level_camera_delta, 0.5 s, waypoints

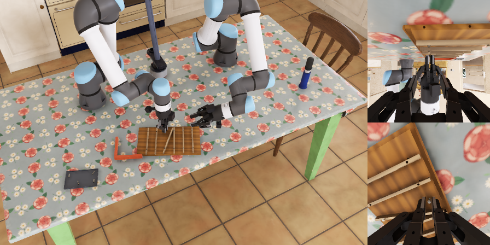R -114 1350 1217, 0 100 0, 40 0 92, 12. L 34 1298 1221, -93 37 0, 0 -1 -100, 48. Camera 2151, -1 73 68, 100 1 0

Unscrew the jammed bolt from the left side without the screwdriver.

R501500500500623500500 L500500500500500500500
